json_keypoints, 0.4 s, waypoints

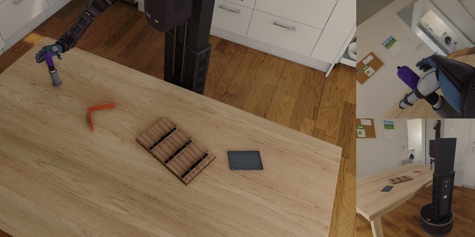R 543 -268 169, 44 89 10, 88 -45 17, 81, tips 13 -11 103, 18 89 104, 3 89 105, -10 90 102, -23 85 87. Base. Camera 858 978 1208, -43 -44 -79, -76 64 6
{"arm": {"points": [490.2, -375.2, 157.8, 498.5, -245.4, 160.6, 586.7, -290.4, 178.2], "thumb": [12.8, -10.9, 103.1], "index": [17.8, 89.0, 104.0], "middle": [3.1, 89.3, 105.4], "ring": [-10.3, 90.2, 102.2], "little": [-23.3, 84.8, 87.4]}, "base": [0.0, 0.0, 0.000]}

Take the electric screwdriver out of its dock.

{"arm": {"points": [514.3, -329.5, 162.6, 522.6, -199.7, 165.1, 610.9, -244.7, 182.7], "thumb": [12.8, -11.0, 103.1], "index": [17.4, 89.6, 103.8], "middle": [3.2, 89.2, 105.1], "ring": [-10.6, 90.1, 101.9], "little": [-23.9, 87.3, 85.8]}}
